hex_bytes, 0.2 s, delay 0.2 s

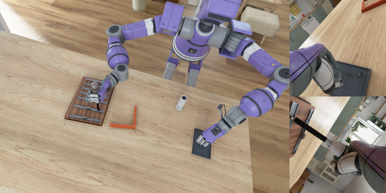R -194 733 504, -98 5 -19, 19 5 -98, 0, tips 35 64 102, 20 38 68, 5 36 67, -9 33 62. L 414 878 380, -4 100 -3, 83 5 55, 1, tips 18 -35 106, 18 -59 108, 6 -44 74, -10 -41 66. Base. Camera 902, 11 81 58, 99 -13 0

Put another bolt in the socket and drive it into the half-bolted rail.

800800800800800800FFF80080080080080080080080080080080080081B80780E81782594EFE4800800800800800800800800800800800800800800800
